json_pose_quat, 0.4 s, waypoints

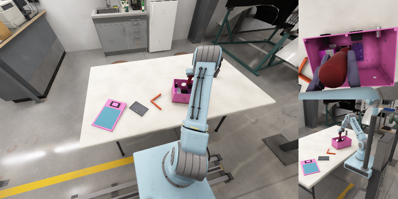R 638 -375 967, 39 -12 -91, -28 -96 0, 34. Base. Camera 14 165 1568, 61 -16 -78, -25 -97 0
{"arm": {"position": [0.638, -0.375, 0.967], "rotation": [0.031, 0.968, -0.137, 0.206], "gripper": 0.034}, "base": [0.000, 0.000, 0.000]}

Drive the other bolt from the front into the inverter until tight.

{"arm": {"position": [0.638, -0.375, 0.965], "rotation": [0.030, 0.968, -0.137, 0.207], "gripper": 0.000}}
